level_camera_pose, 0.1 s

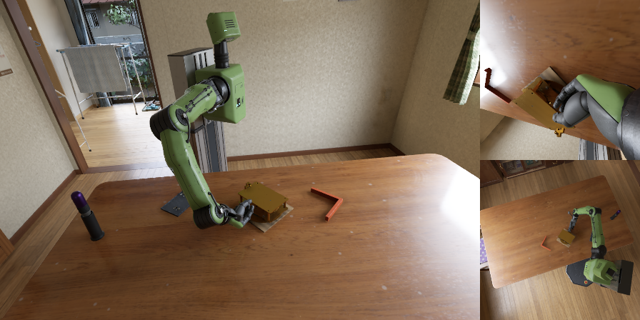R -3 599 694, 53 -1 85, 0 100 0, 9, tips 15 35 124, 24 59 126, 7 58 125, -10 40 66. Base. Camera 1440, -3 51 86, 100 6 0
R499650423553499585500600500009t500500500i500500500m500500500r500500500 B500500500

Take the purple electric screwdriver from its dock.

R497644421544496590500600504009t500501500m500500499
